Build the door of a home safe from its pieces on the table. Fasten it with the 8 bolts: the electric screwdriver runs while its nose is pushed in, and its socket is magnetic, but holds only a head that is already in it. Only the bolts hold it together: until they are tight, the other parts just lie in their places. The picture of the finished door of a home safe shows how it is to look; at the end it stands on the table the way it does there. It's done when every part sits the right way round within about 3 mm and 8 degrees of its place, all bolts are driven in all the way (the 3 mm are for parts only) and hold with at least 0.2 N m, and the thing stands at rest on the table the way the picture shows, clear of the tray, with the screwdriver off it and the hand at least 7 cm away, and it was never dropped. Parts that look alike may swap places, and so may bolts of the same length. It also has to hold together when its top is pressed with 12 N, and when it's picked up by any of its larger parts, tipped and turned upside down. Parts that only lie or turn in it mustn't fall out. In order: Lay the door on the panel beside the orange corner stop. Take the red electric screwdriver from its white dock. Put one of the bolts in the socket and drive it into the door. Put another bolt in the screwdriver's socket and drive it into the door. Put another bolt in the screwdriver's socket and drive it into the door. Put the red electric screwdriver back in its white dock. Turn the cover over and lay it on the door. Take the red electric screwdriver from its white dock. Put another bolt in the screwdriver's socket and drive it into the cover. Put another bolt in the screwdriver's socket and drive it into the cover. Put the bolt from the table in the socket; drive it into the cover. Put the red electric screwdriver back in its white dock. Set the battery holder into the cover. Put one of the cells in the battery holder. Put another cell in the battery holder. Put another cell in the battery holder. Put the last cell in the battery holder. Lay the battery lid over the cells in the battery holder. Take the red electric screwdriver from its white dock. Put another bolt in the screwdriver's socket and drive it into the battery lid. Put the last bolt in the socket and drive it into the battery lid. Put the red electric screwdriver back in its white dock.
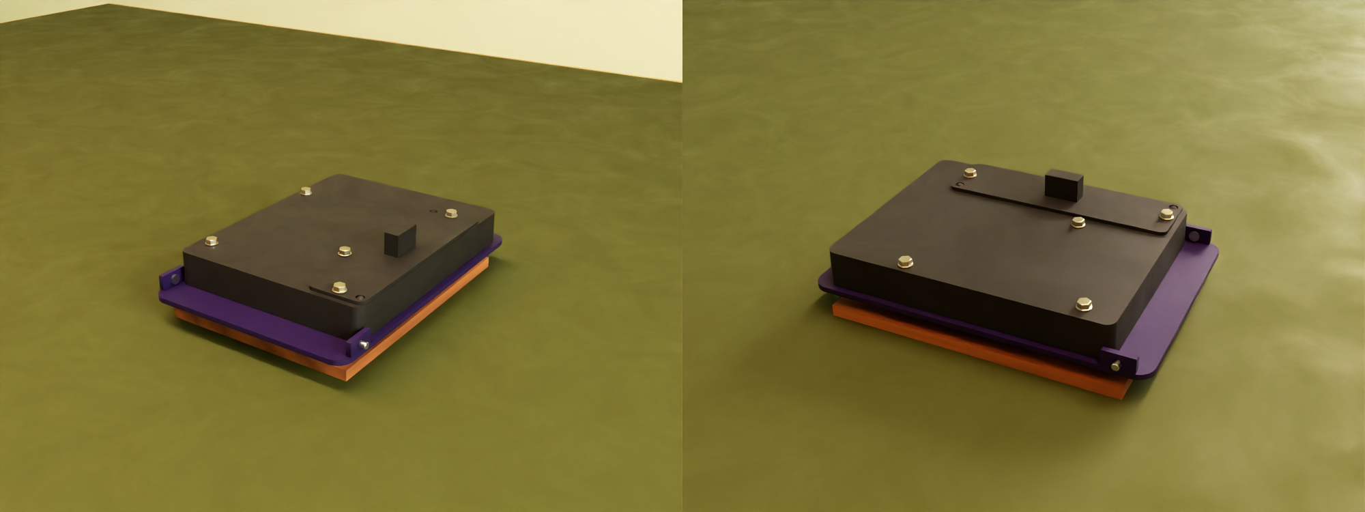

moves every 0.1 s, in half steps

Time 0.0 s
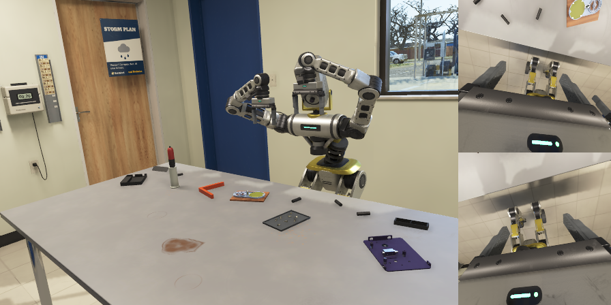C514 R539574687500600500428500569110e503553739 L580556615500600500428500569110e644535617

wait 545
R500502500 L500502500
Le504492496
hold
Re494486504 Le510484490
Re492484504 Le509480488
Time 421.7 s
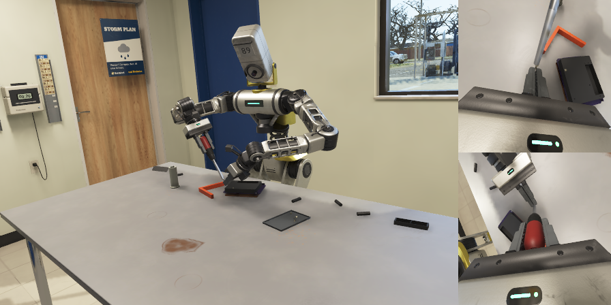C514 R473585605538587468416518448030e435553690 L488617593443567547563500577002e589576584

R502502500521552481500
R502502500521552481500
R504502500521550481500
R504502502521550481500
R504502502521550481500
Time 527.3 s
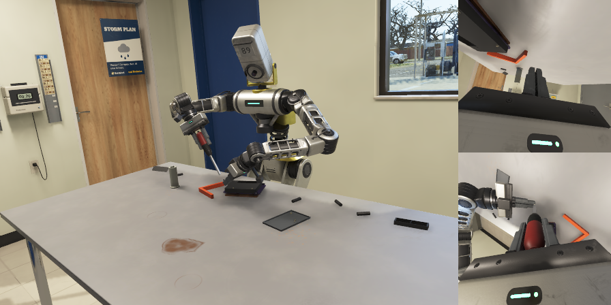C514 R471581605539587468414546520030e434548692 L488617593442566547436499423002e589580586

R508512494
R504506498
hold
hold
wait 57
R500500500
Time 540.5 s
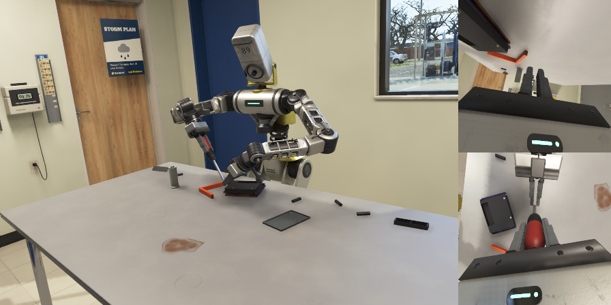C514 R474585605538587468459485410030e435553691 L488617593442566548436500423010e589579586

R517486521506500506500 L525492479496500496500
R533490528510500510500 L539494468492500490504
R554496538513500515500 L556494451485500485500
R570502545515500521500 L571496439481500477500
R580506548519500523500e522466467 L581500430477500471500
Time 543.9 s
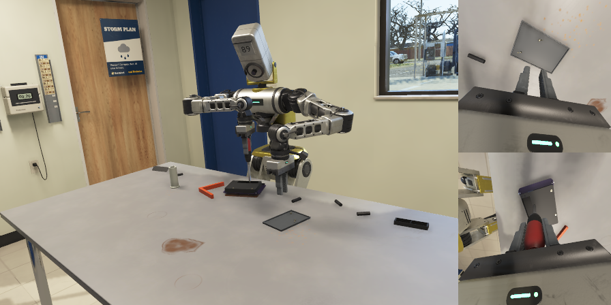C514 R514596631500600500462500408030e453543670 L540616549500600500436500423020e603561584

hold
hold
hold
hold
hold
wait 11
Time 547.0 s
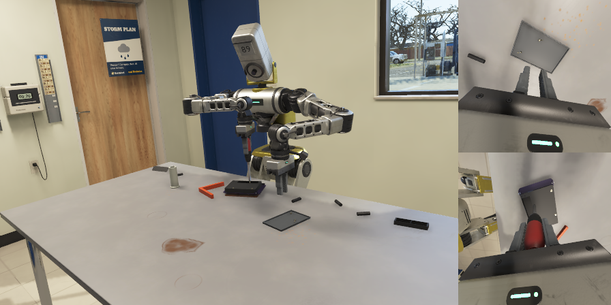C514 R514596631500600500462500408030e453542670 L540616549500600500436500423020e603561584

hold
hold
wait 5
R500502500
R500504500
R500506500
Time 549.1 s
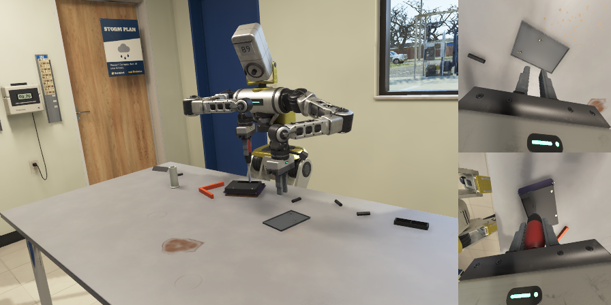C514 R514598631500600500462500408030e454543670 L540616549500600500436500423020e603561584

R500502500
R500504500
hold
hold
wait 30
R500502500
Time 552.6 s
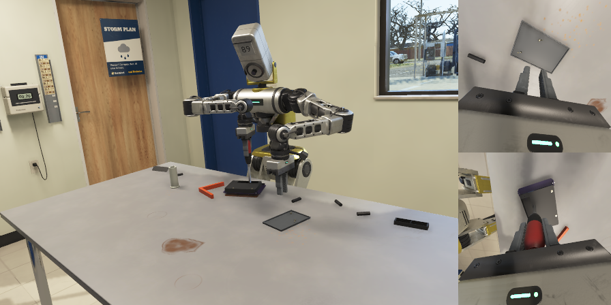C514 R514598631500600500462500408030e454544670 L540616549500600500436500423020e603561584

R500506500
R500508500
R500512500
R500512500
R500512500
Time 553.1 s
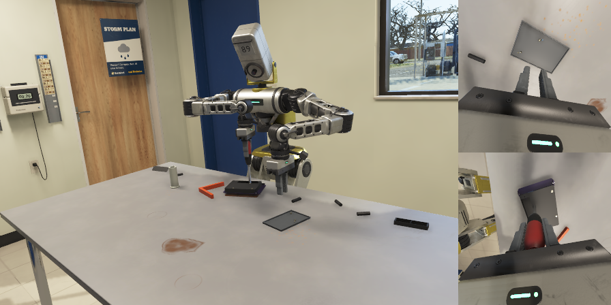C514 R514600631500600500462500408030e454544670 L540616549500600500436500423020e603560584

hold
hold
hold
hold
hold
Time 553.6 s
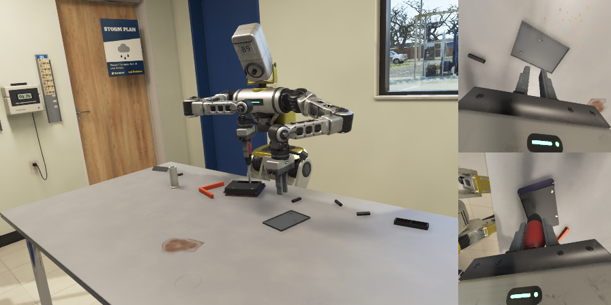C514 R514600631500600500462500408030e454545670 L540616549500600500436500423020e603561584

hold
R500510500
hold
hold
hold
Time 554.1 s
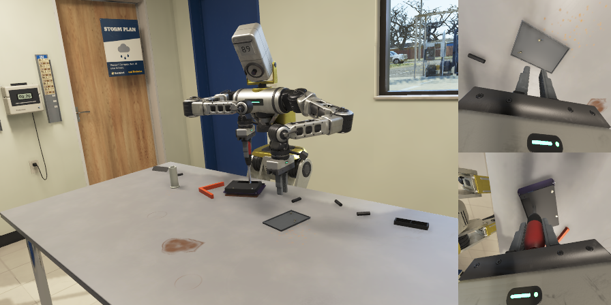C514 R514600631500600500462500408030e454545670 L540616549500600500436500423020e603561584

hold
hold
R500510500
hold
hold
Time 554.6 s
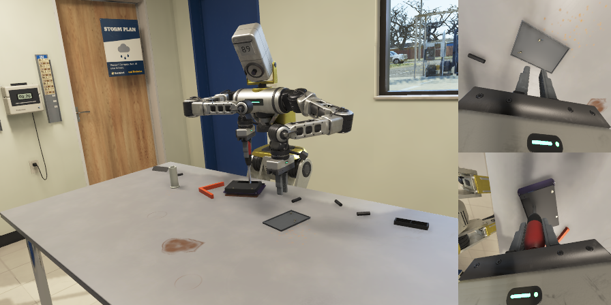C514 R514600631500600500462500408030e454545670 L540616549500600500436500423020e603561584

hold
hold
R500510502
hold
hold
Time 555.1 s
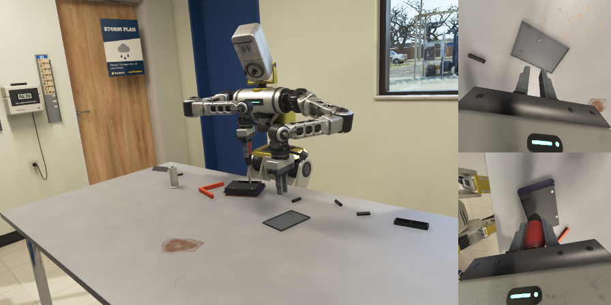C514 R514600631500600500462500407030e454545670 L540616549500600500436500423020e603561584

hold
hold
R500510500
hold
hold
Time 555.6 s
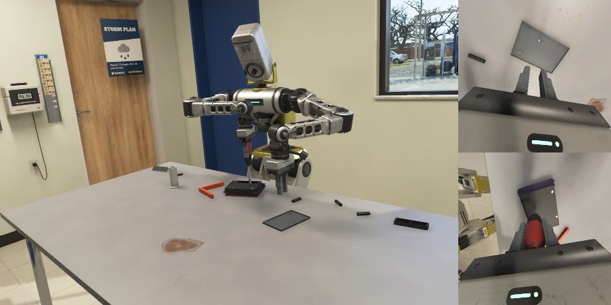C514 R514600631500600500462500408030e454545670 L540616549500600500436500423020e603561584

hold
hold
hold
hold
R500510500
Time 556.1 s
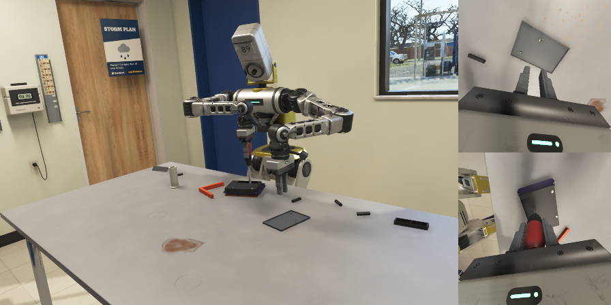C514 R514601631500600500462500408030e454545670 L540616549500600500436500423020e603561584

hold
hold
hold
R500506500
R500500500
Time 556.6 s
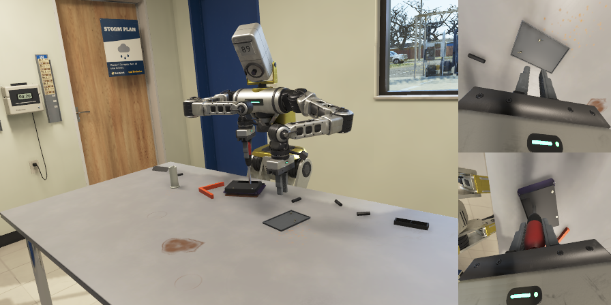C514 R514601631500600500462500407030e454545670 L540616549500600500436500423020e603561584

R500498500
R500498500500496500500
R500498500500492500500
R500496502
R500492502
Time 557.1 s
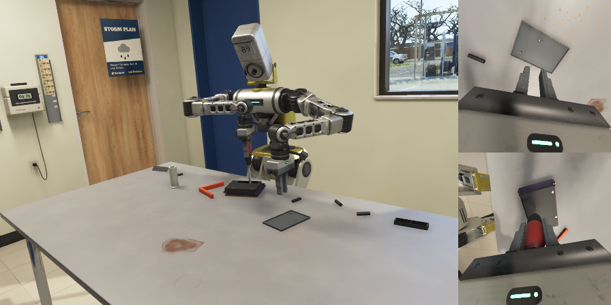C514 R514600631500600500465500406030e454545670 L540616549500600500436500423020e603561584

R500488500
R500490500500500500500
hold
hold
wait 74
R500496500
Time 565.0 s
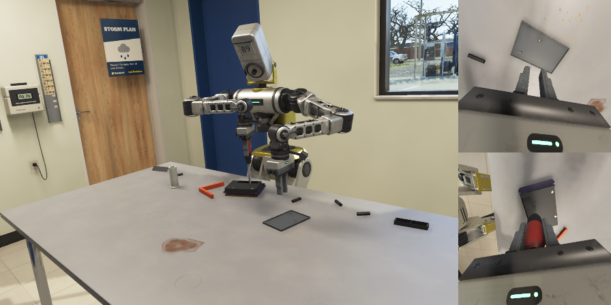C514 R514598631500600500465500406030e453544670 L540616549500600500436500423020e603561584

R500488500
R498478500
R488468505500504500500
R474462511500508500500
R457462520500514500500
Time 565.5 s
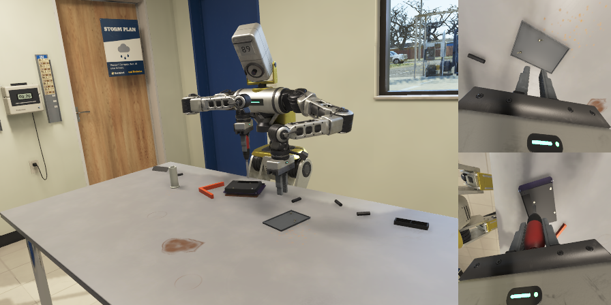C514 R511592632500600500463500407030e451541672 L540616549500600500436500423020e603561584

R439466527500518500500
R421472532500522500500
R408480536502526500500e439488573
R404482541502528500500
R404482541500528500500
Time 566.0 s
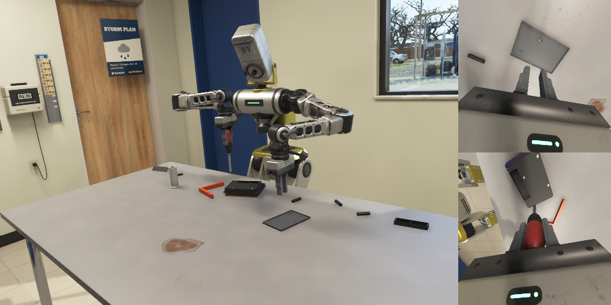C514 R490586641500600500444500417030e437538688 L540616549500600500436500423020e603561584

R406484540500528500500
R406486540500528502500
R404484541502528502500
R402482541500528500500
R402482541500528500500e480494585
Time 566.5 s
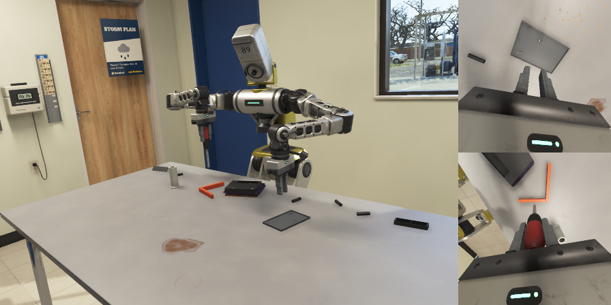C514 R465582651500600500425500434030e426539711 L540616549500600500436500423020e603561584

R404484543500528500500
R404484541500528502500
R404484541500528502500
R404482541502528500500
R406484538500528500500
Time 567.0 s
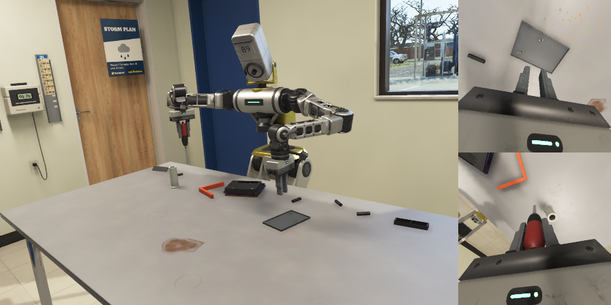C514 R441578661500600500411500454030e424539731 L540616549500600500436500423020e603561584

R416490534500526500500
R429498529500522502500e504498534
R449506520500514502500
R467510514500510500500
R484512507
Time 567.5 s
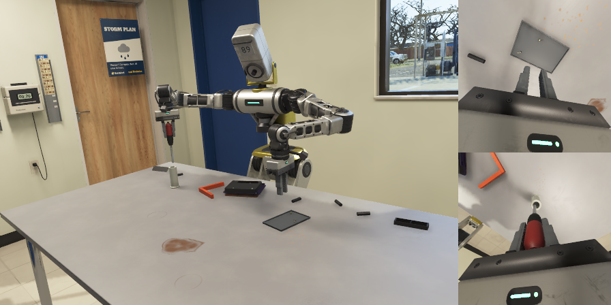C514 R422578669500600500404500472030e425539739 L540616549500600500436500423020e603561584

R494510502
R500504500500500502500
R500500500
hold
hold
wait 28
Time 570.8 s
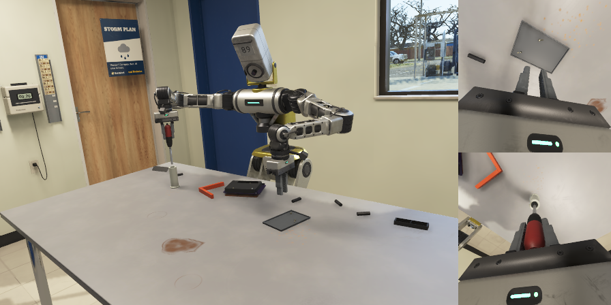C514 R421579669500600500404500473030e425540739 L540616549500600500436500423020e603561584

R500506500
R502514500
R502530500
R500548500
R500562500
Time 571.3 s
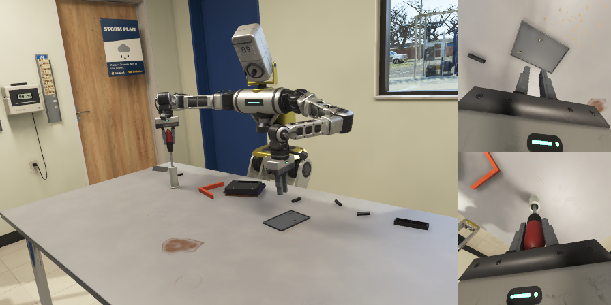C514 R421588669500600500404500473030e425542740 L540616549500600500436500423020e603561584

R500570500
R500570500
R500568500e500516504
R500554500
R500538500
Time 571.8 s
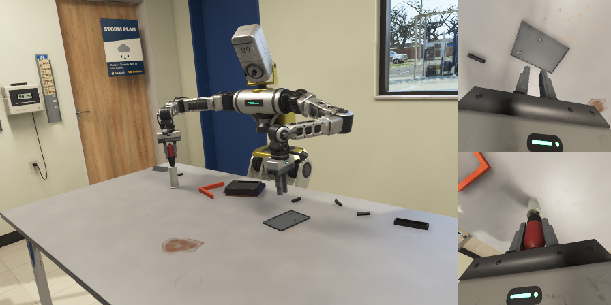C514 R421605669500600500404500473030e425548741 L540616549500600500436500423020e603561584

R500524500
R500516500
hold
hold
hold
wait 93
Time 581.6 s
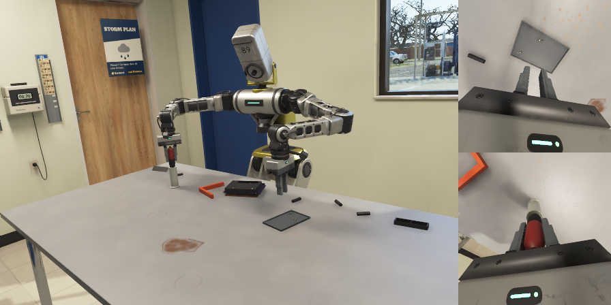C514 R421608669499600500404499473030e425549741 L540616549500600500436500423020e603561584

R500502500500500500518
hold
hold
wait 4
R500498500
R500492500
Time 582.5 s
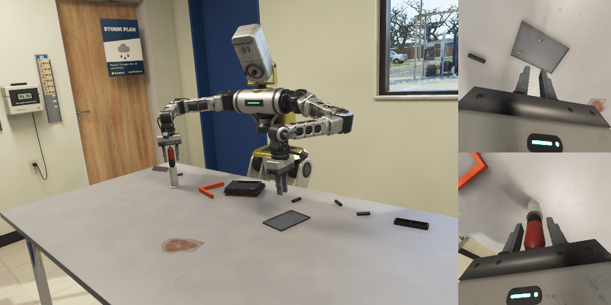C514 R421608669500600500404499473048e425549741 L540616549500600500436500423020e603561584

R500474500
R500456500
R500438500
R500424500
R500416506
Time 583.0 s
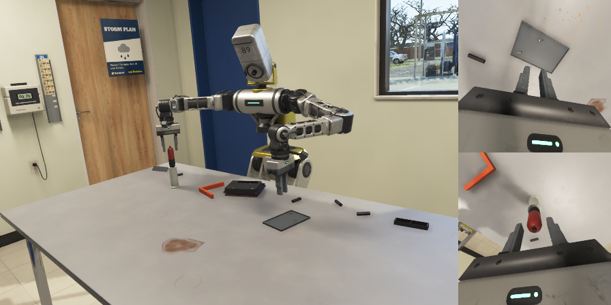C514 R421592669499600500404499473048e425545741 L540616549500600500436500423020e603561584

R499418516
R496436534
R490456549e510482540
R489478557
R491492555
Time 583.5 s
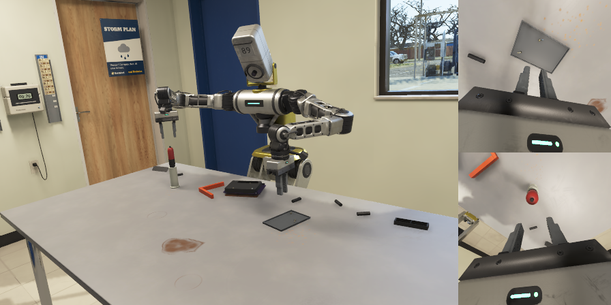C514 R419580680499600500404499473048e427541749 L540616549500600500436500423020e603562583

R492500544
R493502530
R497502516
hold
hold
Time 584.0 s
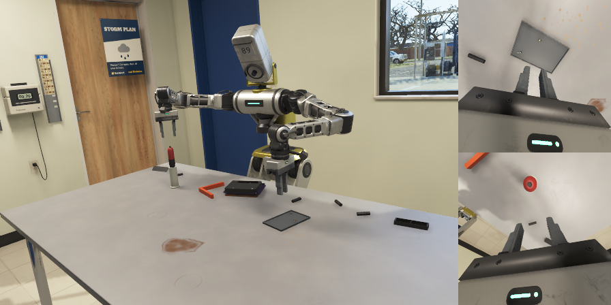C514 R418580686499600500404499473048e429541755 L540616549500600500436500423020e603561584

R500500500500500498500
hold
hold
hold
B499500499
R500500506 L494500500 B492500491
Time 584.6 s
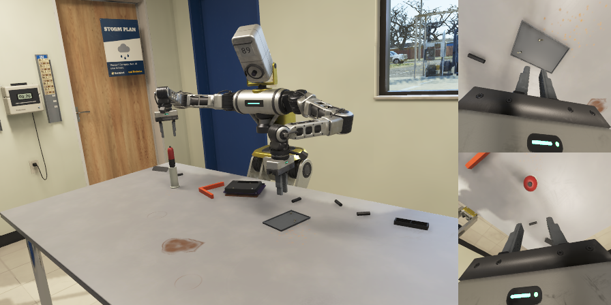C514 R418580686500600500404500473048e429541755 L540616549500600500436500423020e603561584

R499500522500504500500 L476500503500504500500 B479500475
R498500546500510500500 L450498508500510500500 B464501457
R499498564500514500500 L431496515498514500500 B452503443
R501498564500514500500 L431496517498512500500 B444503435
R504498548500510502500 L449498516500510500500 B442503433
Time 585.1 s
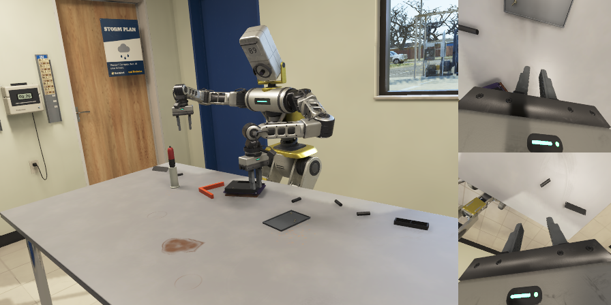C514 R436580738500600500400500501048e460543796 L515616573501600500417501444020e587564588

R503500528 L471498511 B446503436
R500500504 L496502500 B454503445
R497500478500496498500 L519504485500496500500 B465502458
R490500456500492498500 L541502474500492500500 B479501475
R481502441502488500500 L557502467500488500500 B490500493
